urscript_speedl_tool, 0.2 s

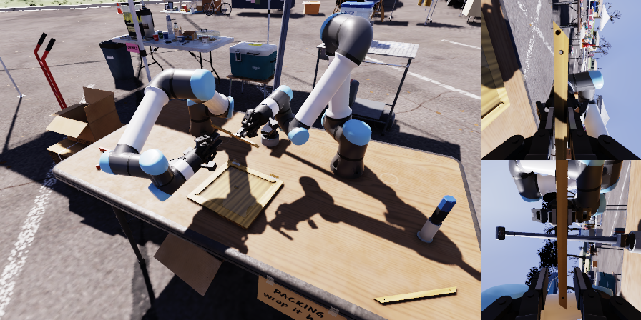R -109 519 817, 65 -26 71, 17 97 19, 30. L -7 499 833, -65 27 -71, -19 -96 -19, 13. Camera 773, -2 60 80, 100 3 0

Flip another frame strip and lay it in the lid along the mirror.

speedl(in_tool([-0.003, -0.003, 0.006, 0.00, 0.00, 0.00]), a=5) # right
rq_move(165) # right
speedl(in_tool([-0.001, 0.007, 0.007, -0.03, 0.01, 0.00]), a=5) # left
rq_move(232) # left
